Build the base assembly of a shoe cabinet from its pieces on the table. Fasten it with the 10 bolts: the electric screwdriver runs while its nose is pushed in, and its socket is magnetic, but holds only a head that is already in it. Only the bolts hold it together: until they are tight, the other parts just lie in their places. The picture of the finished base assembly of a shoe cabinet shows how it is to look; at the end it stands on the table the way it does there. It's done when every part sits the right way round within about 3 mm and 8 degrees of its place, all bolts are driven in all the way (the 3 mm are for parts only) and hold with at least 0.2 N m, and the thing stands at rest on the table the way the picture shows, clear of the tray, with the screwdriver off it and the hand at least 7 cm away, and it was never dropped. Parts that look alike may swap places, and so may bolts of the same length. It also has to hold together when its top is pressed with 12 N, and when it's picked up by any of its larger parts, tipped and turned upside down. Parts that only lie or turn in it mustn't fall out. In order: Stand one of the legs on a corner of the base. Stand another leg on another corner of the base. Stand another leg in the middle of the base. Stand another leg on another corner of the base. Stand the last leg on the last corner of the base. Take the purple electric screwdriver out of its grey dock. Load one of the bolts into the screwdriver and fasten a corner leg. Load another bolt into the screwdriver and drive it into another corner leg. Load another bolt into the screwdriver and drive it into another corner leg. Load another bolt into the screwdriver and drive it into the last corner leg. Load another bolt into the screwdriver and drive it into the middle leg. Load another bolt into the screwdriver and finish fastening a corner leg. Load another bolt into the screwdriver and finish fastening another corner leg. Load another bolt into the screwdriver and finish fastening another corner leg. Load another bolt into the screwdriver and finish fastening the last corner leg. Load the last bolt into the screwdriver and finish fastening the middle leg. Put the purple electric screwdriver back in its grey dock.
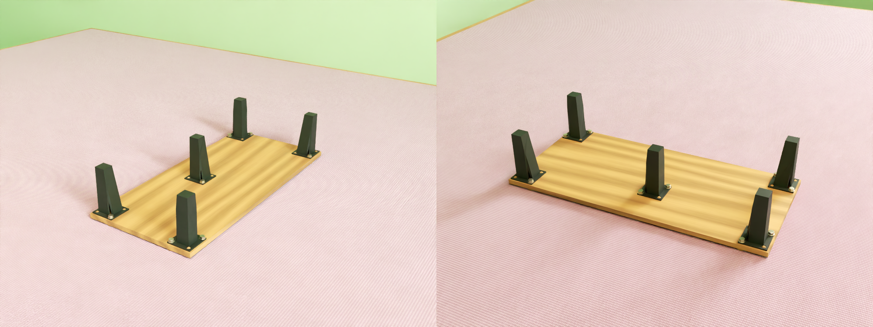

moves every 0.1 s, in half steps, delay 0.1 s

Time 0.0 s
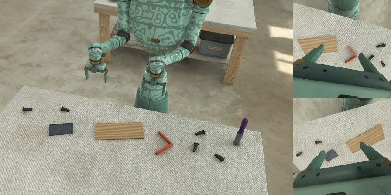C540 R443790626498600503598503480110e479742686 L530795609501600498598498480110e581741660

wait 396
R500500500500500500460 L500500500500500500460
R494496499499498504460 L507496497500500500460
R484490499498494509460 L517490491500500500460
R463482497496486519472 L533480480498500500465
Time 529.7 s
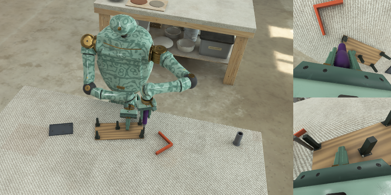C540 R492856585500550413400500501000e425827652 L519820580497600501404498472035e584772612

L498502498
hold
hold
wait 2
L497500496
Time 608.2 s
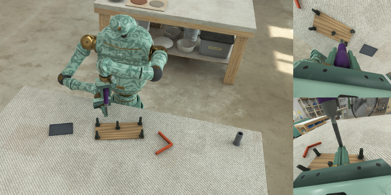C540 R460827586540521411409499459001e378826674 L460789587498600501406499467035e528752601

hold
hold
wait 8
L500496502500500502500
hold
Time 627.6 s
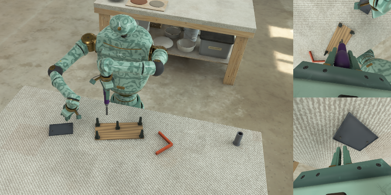C540 R397849595475595520446503416008e373793646 L461785583500600502460498592035e530743603

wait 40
R500502500500500500505
R502508500
R506518499500504502500
R508530499500506502497
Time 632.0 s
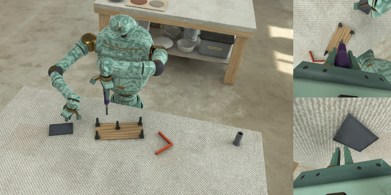C540 R397851594475595520445503416013e374794646 L461785584500600502460498592035e530743603

R508536499500506500500
R506532497498506500500
R504526497
R502518500500502500500
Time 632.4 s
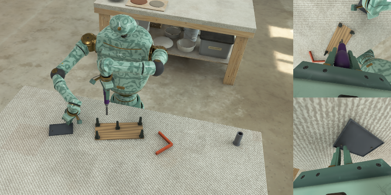C540 R398859593475595521442503419010e377798646 L461785584500600502460498592035e530743603

R502510502
R500506500
hold
hold
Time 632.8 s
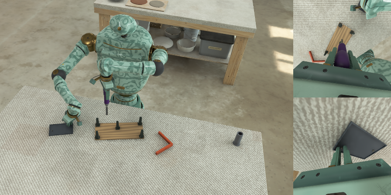C540 R398860593476595521442503419010e378799646 L461785584500600502460498592035e530743603

R500500502
hold
hold
R500500502500500500497
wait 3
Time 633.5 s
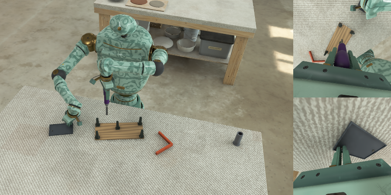C540 R398860593476595521442503419006e378799646 L461785584500600502460498592035e530743603

hold
hold
R500500502500500500496
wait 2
R500500502500500498508
hold
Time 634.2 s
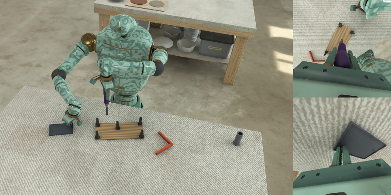C540 R398860593476595521442503419006e377799646 L461785584500600502460498592035e530743603

hold
R500498500
R500490500
R499484496
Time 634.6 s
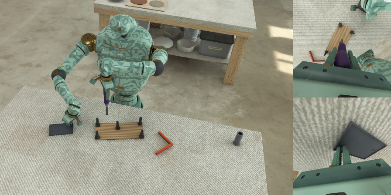C540 R398860593476595521442504419006e377799646 L461785584500600502460498592035e530743603

R495486487
R495494483
R497504484
R500510492
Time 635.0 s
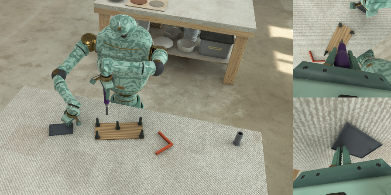C540 R397858590477595522442504419006e379798644 L461785583500600502460498592035e530743603

R500510500
R500506502498500502514
R500502502500500502504
R500498502500500500500
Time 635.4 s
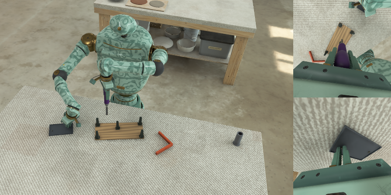C540 R397860590476595521442503419020e380799644 L461785584500600502460498592035e530743603

R500492500
R500486502497500496500
R498480502494500491500
R496474503489500486497
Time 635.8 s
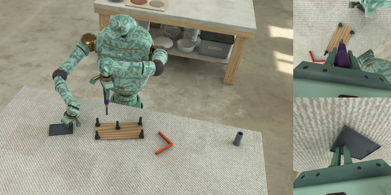C540 R397859590477595521442503419010e379799644 L461785583500600502460498592035e530743603

R497470505484500479508
R497472507481500473500
R495478505481500473500
R496484503485500476500
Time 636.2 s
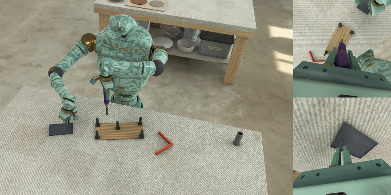C540 R397853590491599510442503418008e370798651 L461785583500600502460498592035e530743603

R498488502491500485500
R498492502494500491500
R498496502
hold
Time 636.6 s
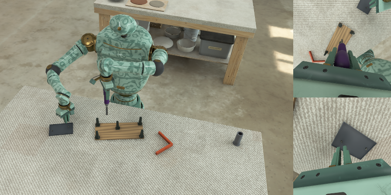C540 R396850591504600501443503418008e365799658 L461785583500600502460498592035e530743603

hold
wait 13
R500500502
R500508502
R500516502
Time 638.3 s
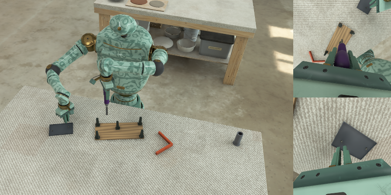C540 R396851591504600501443503418008e366799658 L461785584500600502460498592035e530743603

R500526500
R500534500498502500500
R500536502
R500530502
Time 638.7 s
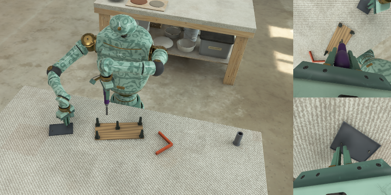C540 R396858591504600501442503419008e367803659 L461785583500600502460498592035e530743603

R500520502500500500500
R500510502
Re504510501
hold
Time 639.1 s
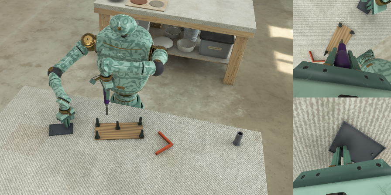C540 R396861591504600501442503419008e368804659 L461785584500600502460498592035e530743603

R500502500
hold
hold
hold
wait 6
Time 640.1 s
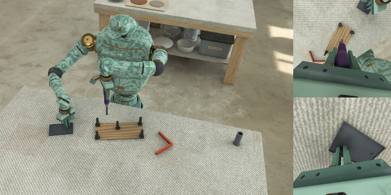C540 R396861591504600501442503419008e368805659 L461785584500600502460498592035e530743603

hold
hold
R500502502500500500492
hold
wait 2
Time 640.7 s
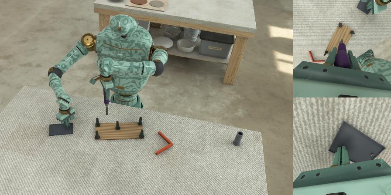C540 R396861591504600501442503419002e368805659 L461785584500600502460498592035e530743603

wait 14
R500496502
R502486502
R506470501496502501500
R514460501490504500500
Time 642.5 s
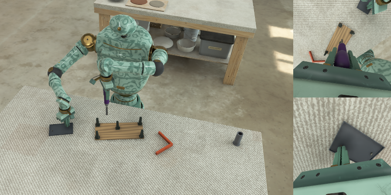C540 R396859591504600501442503419002e368805659 L461785583500600502460498592035e530743603

R531458504477510498500
R548462505467518498500
R564468506457522496500
R576474506448526492500
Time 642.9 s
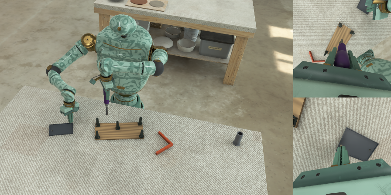C540 R406850591503597476432485428002e364805664 L461785584500600502460498592035e530743603

R583474507444528484500
R585470507445526478500
R585470507446522471500
R587470506445518468500
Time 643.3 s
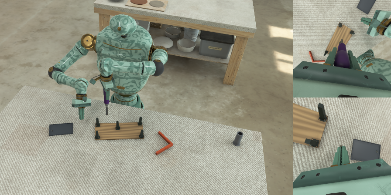C540 R423843592509579439417472452002e366814672 L461785584500600502460498592035e530743603

R587470506446514463500
R583468507448508459500e537560556
R580468505447500455500
R574468504447494457500
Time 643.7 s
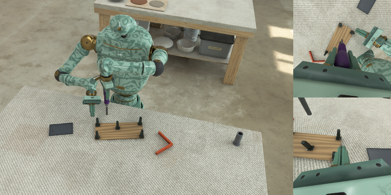C540 R441836594523545414407484467002e373826683 L461785584500600502460498592035e530743603

R570470503452488460500
R565472500457484463500
R555478488464484472500
R540484476476488482500
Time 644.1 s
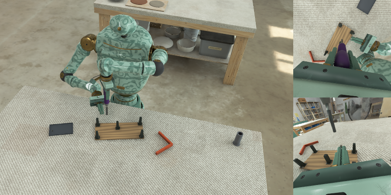C540 R454829593538509408408497461002e380833691 L461785584500600502460498592035e530743603

R528490466488494490500
R519494462495498497500
R513496471
R507498484
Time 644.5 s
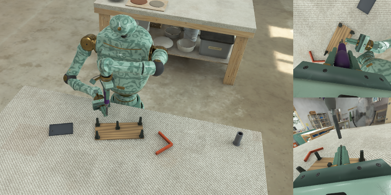C540 R459827586541502409409499459002e385835686 L461785583500600502460498592035e530743603

R503498495
hold
hold
R500500500
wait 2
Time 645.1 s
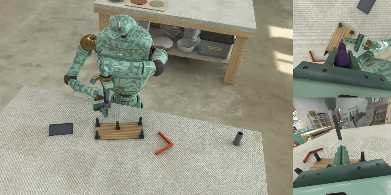C540 R460827585541502409409499459002e385835685 L461785584500600502460498592035e530743603

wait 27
L499498504
L499500506
L498504511
L496506513
L496504513
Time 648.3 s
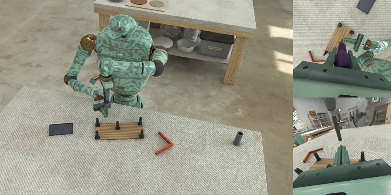C540 R460827585541502409409499459002e385835685 L460786585500600502460498592035e530744602

L498500509
L501500504
L501504504
L501504504
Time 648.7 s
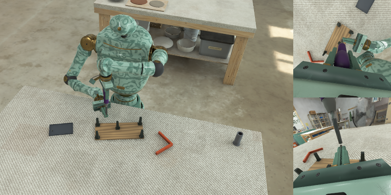C540 R460827585541502409409499459002e385835685 L460788586500600502460498592035e530745602

L500502502
R500498502 L500500502
L499500504
L499500506
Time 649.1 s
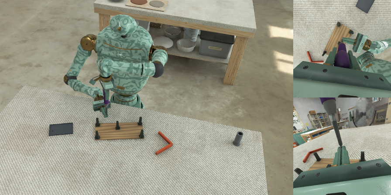C540 R460827585541502409409499459002e385835685 L460788586500600502460498592035e530745602

L499500506
L501500506
L501500506
L499500504
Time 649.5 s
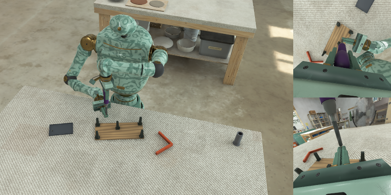C540 R460828585541502409409499459002e385835685 L460789587500600502460498592035e531746602

L494500503
R500496500504500501500 L496500501
R500496502509500504500 L500498500502494502500
R500496502513500506500 L504498499502462502500e503516495
